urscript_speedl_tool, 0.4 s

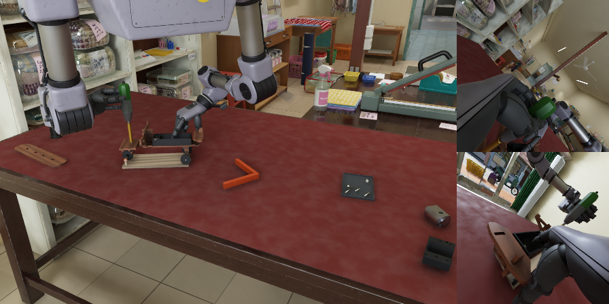R -162 561 1299, -22 97 -14, -81 -26 -52, 71, tips 15 -13 123, 26 103 125, 5 44 74, -11 40 66, -27 38 60. L -356 384 1256, 100 -2 5, 5 4 -100, 25, tips 16 -25 125, 22 -65 126, 5 -65 125, -12 -66 121, -31 -59 109. Base. Camera 1391, 0 43 90, 100 1 0

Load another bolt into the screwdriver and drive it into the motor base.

speedl(in_tool([0.000, 0.000, 0.000, 0.00, 0.00, 0.00]), a=5) # right
rq_move(105) # right
set_thumb([0.000, 0.000, 0.000]) # right
set_index([0.000, 0.000, 0.000]) # right
set_middle([0.000, 0.000, 0.000]) # right
set_ring([0.000, 0.000, 0.000]) # right
set_little([0.000, 0.000, 0.000]) # right
speedl(in_tool([-0.003, 0.001, 0.000, 0.00, 0.00, 0.00]), a=5) # left
rq_move(229) # left
set_thumb([0.000, 0.000, 0.000]) # left
set_index([0.000, 0.000, 0.000]) # left
set_middle([0.000, 0.000, 0.000]) # left
set_ring([0.000, 0.000, 0.000]) # left
set_little([0.000, 0.000, 0.000]) # left
set_base([0.000, 0.000, 0.000])
